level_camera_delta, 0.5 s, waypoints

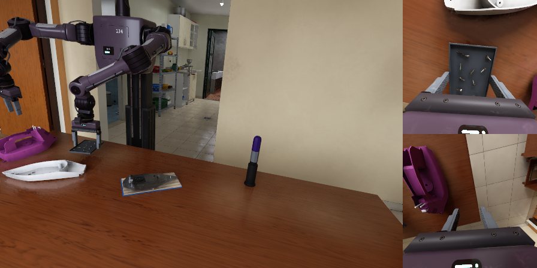R -877 321 1064, -2 98 21, -92 -10 38, 50. L -508 440 997, -3 100 0, -100 -3 -1, 96. Base. Camera 493, 3 32 95, 100 -8 0

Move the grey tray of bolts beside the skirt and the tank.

R501499500500500500501 L501511499499500501490 B500500500
